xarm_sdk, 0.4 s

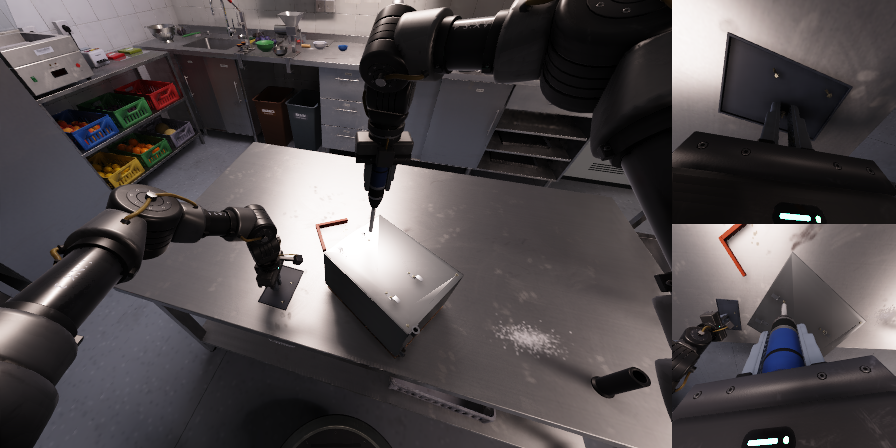R 604 -99 1148, 1 0 -100, 0 -100 0, 37. L 556 191 776, 0 0 -100, -99 16 0, 12. Base. Camera 131 0 1520, 68 0 -73, -1 -100 0
right.set_servo_cartesian([604.2, -99.0, 1148.5, 180.0, -0.5, -0.1])
right.set_gripper_position(284)
left.set_servo_cartesian([556.4, 190.6, 776.3, 179.8, -0.3, -99.4])
left.set_gripper_position(94)
base.move(0.0, 0.0, 0.0)

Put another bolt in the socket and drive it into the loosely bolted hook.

right.set_servo_cartesian([603.7, -99.0, 1149.9, 179.9, -0.5, -0.1])
right.set_gripper_position(3)
left.set_servo_cartesian([557.8, 200.8, 793.4, 179.8, -0.2, -99.3])
